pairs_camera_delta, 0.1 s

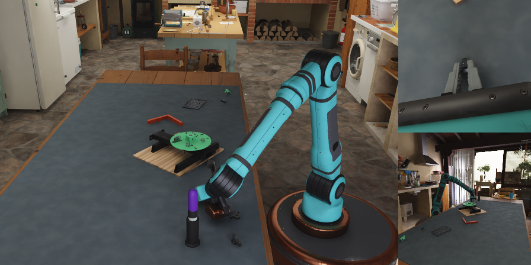R 6 230 1444, -35 35 87, 88 -21 44, 12. Base. Camera 846, 1 -90 -43

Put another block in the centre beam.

position x=+0 y=-14 z=-6 rotation rx=-6.5 ry=+1.5 rz=-3.4 grip=-2
